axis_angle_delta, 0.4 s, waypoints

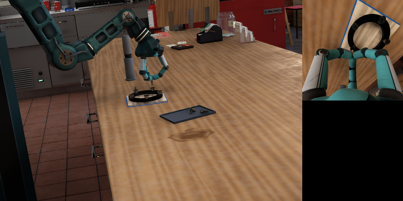R 389 308 818, 0 0 -100, -94 -34 0, 5, tips 0 -11 136, 9 5 136, -9 5 134. Base. Camera 995 -1219 1194, -36 89 -27, 93 35 -11

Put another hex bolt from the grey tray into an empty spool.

position: 0.0 -0.1 -0.6; rotation: 0.89 0.11 -0.44 0.3; gripper: 0.0; thumb: 0.0 0.2 -0.1; index: -0.3 -0.1 -0.1; middle: 0.2 -0.1 0.0
base: 0.0 0.0 0.0
